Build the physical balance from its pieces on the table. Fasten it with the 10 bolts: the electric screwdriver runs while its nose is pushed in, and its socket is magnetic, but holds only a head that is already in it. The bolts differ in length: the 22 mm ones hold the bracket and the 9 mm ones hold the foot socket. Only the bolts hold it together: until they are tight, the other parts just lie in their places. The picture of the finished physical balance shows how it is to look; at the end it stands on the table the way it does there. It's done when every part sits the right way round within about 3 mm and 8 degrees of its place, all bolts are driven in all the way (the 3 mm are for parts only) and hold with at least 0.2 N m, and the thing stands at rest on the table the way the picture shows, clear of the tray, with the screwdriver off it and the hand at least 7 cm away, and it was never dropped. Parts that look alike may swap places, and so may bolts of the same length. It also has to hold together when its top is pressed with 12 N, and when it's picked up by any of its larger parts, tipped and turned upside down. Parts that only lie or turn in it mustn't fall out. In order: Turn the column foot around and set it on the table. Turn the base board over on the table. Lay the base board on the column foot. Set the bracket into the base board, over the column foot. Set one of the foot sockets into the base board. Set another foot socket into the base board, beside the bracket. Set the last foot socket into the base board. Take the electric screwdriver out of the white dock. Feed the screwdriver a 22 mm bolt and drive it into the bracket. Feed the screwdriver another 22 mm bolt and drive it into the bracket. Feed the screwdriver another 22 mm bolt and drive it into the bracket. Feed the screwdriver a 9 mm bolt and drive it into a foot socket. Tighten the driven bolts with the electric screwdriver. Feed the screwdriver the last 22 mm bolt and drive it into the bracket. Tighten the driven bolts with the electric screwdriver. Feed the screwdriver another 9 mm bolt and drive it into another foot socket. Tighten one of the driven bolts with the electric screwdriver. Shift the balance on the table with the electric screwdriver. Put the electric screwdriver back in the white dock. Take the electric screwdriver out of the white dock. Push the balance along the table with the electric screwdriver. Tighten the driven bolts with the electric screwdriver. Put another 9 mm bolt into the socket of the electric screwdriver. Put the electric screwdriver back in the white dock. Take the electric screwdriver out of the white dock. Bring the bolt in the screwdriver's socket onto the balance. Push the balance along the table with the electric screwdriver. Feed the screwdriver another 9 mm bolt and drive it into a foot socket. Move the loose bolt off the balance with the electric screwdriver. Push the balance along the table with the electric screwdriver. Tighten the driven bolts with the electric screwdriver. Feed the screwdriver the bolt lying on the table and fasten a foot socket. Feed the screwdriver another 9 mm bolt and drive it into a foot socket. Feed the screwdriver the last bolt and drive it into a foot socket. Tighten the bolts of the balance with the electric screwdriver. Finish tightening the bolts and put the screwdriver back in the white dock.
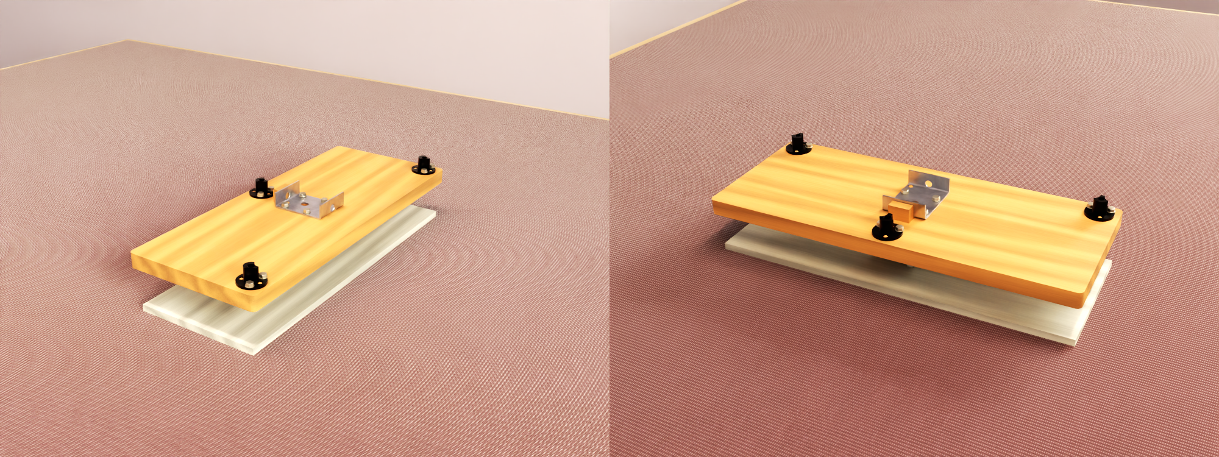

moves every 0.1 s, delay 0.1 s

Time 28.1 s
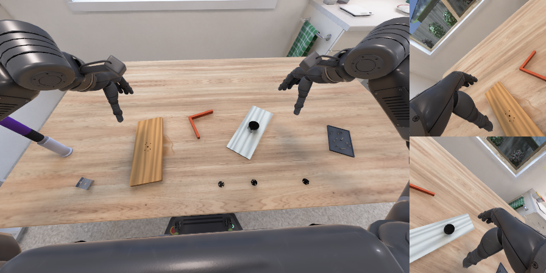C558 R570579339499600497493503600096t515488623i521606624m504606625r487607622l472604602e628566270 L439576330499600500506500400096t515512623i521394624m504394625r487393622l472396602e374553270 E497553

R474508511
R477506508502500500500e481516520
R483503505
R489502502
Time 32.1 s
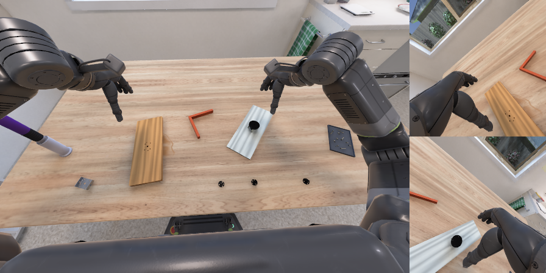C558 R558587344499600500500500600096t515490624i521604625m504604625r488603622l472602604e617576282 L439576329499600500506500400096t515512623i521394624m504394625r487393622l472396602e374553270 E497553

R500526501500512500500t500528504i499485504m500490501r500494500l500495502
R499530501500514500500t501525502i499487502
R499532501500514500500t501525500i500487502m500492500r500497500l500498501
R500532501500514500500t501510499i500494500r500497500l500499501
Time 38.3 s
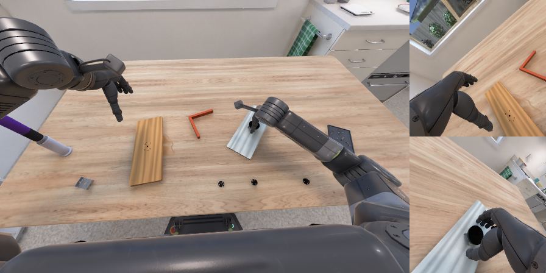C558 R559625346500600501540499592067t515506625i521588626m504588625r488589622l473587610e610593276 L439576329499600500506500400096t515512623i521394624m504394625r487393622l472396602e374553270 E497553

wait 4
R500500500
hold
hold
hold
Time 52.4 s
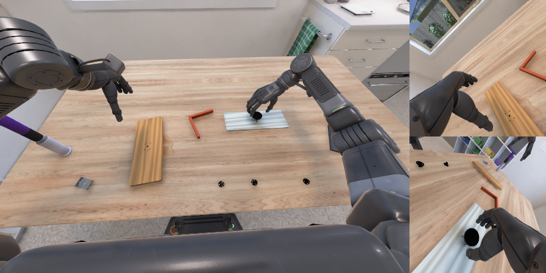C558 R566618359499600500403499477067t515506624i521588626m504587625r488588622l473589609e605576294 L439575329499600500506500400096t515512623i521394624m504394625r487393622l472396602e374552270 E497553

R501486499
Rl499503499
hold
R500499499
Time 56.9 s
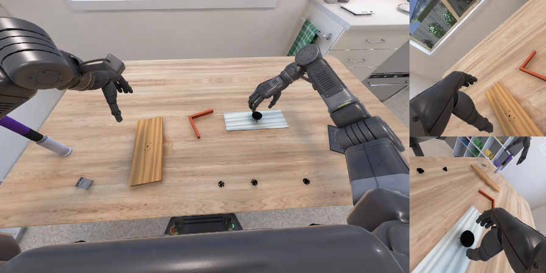C558 R566612359499600500403499477067t515506624i521588626m504587625r488588622l473587610e605574295 L439575329499600500506500400096t515517621i521391623m504391624r487392621l472396602e374553270 E497553

Lt501516487i500484488m500482486r500482487l498482484
Lt500509491i500490490l499487488
Lm500493495r500493494
Lt500501498i500498497r500495496l499496495
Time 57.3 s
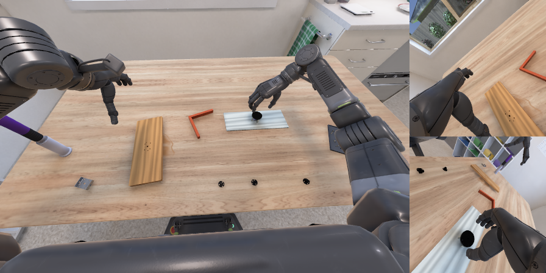C558 R566612359499600500403499477067t515506624i521588626m504587625r488588622l473587610e605574295 L439575329499600500506500400096t515536607i521371608m504371609r487372607l470378588e374553270 E497553

Lm500499499l499497496
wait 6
Lt500499501i500501501m500501501r500501501
L500500499500502500500
L501501498499504500500t500499501i500500501m500499500r500503503l500500501
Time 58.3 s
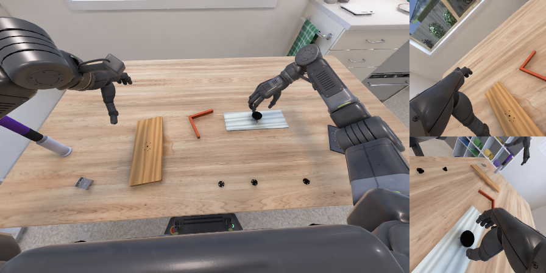C558 R566612359499600500403499477067t515506624i521588626m504587625r488588622l473587610e605574295 L439575329499600500506500400096t515536606i521371607m504370608r487369605l470377586e374553270 E497553

L501503498497506500500t500497503i500502501m500501500
L501505498496509500500t500491506i500505503m500503501r500505504l501503503
L502506497496512501500t500483510i500510505m500506502r500504503
L503507496495513501500t500484509i500509505m500505503r500503503l501502502
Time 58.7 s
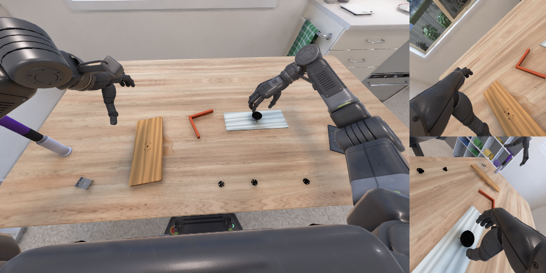C558 R566612359499600500403499477067t515506624i521588626m504587625r488588622l473587610e605574295 L439577329499600496498496400096t515532610i521373609m504372609r487373608l470378587e373553269 E497553

L503508496494514501500t501482509i500510505m500506503r500502502l501501502
L503508497494514501500t500490505i500505503r500503502l501502502
L503508497494514501500t500488505i500506503m500504502l501502502
L504508497493515501500t500495502i500502502m500502502r500503502l501502503
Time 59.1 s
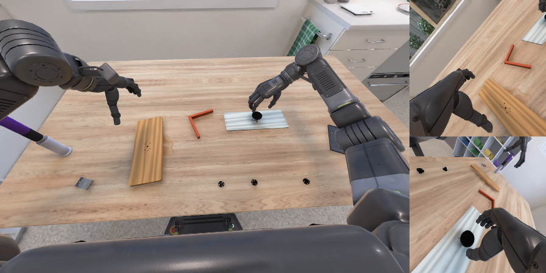C558 R566612359499600500403499477067t515506624i521588626m504587625r488588622l473587610e605574295 L440581327495599488477487404096t516510622i521385616m504379613r487377611l471381591e373554269 E497553

L504508497493514502500t500489502i500506503m500505503r500504503l500503503
L504508497493514503500t500495501i500504503m500504504r500505503l500504504
L503508498494514503500t501489501i500508504m500506504r500505503l500504503
L503508498495515502500t500497500i500504502m500504503r500504503l500503502
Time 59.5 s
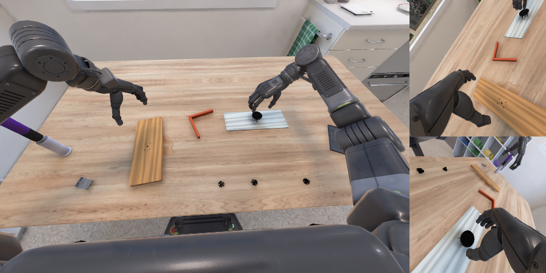C558 R566612359499600500403499477067t515506624i521588626m504587625r488588622l473587610e605574295 L441584326490598480461478411096t515500624i521391619m504383616r488381614l472386595e375555271 E497553

L503509497497514501500t500491500i500507503m500506503r500504503l500503503
L503509496498514501500t500498500i500504502m500505503r500505503l500504503
L503509495499514501500t500492500i500507503m500506503r500505503l500504503
L503509495500515500500t500492502i500509505m500510505r500508503l500507505
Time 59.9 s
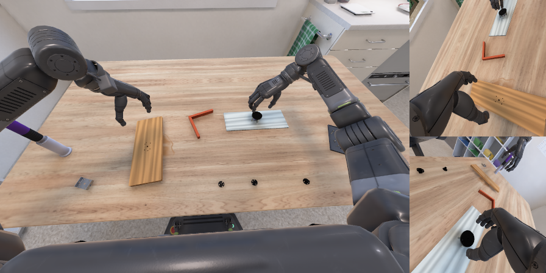C558 R566612359499600500403499477067t515506624i521588626m504587625r488588622l473587610e605574294 L443588325482596478442472423082t516492625i521398623m504391621r488388619l472391599e376558273 E497553

L503510495501514499500t500486502i500512505m500511505r500509503l500507505
L503510495502514497500t500486500i500516502m500516503r500511501l500509505
L503511495503514496500t501481496i500518499m500515500r500514501l501511505
L502511495504515495500t500493498i500508499m500509500r500512500l501509504
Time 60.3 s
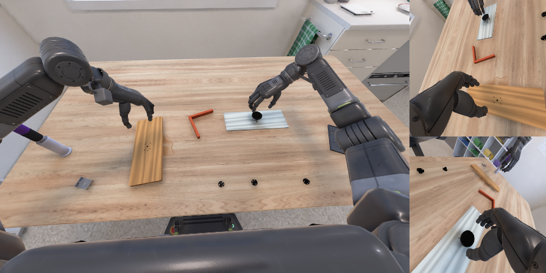C558 R566612359499600500403499477067t515506624i521588626m504587625r488588622l473587610e605574295 L444592324480596482429473435056t516479626i521412628m504404626r488398622l472399604e376559272 E497553

L502511495504514494500t499517499i500498498m500507499r500514500l500511504
L501511495504514494500t499518501i500498499m500507500r500512500l500511502
L502511496504514494500t499514500i500498499m500504500r500506500l499504501e494503488
L502511496504514493500t500501500i500504500m500503500l500503500
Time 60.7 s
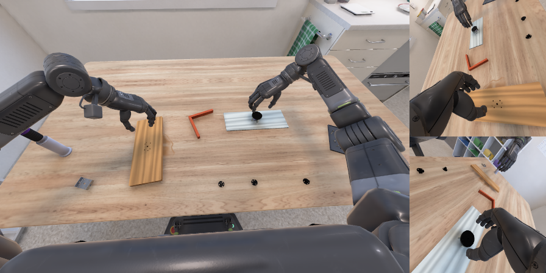C558 R566612359499600500403499477067t515506624i521588626m504587625r488588622l473587610e605574295 L445597323485598491416482449051t515484625i521418625m504416625r488416622l472414609e374562267 E497553

L502511496503514493500t500499500i500501500m499500500r500504500l500505500
L502511495502514494500t500490499i500505500m500502500r500506500l501507500
L502510496502514495500t501479496i500510499m500506499r500506500l500505500
L501509497502513495500t501478495i500512498m501507499r500505500l500504500
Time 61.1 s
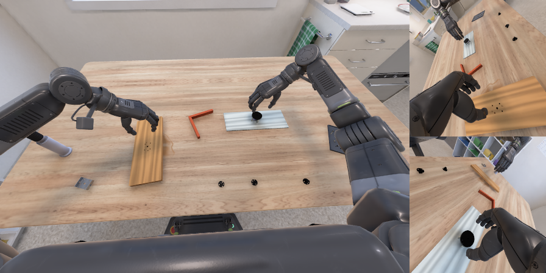C558 R566612359499600500403499477067t515506624i521588626m504587625r488588622l473587610e605574295 L446602322493600497406492467048t515484624i521421625m504419625r488421622l472420609e372564263 E497553

L501508497502511495500t503473491i500517496m500511498r500505500l500505500
L501507497501509496500t501486496i500510498r500505500l500505500
L501504498501506498500t500497500i500504500m500506500
L501502498500503499500t498523507i500491503m500499502
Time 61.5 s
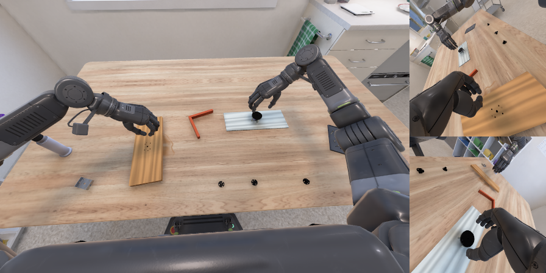C558 R566612359499600500403499477067t515506624i521588626m504587625r488588622l473587610e605574295 L447606321499600500401499483003t517454617i521439622m504431623r488428622l472426609e372567262 E497553

Lt498522507m500498502
L500499499500501500500
hold
hold
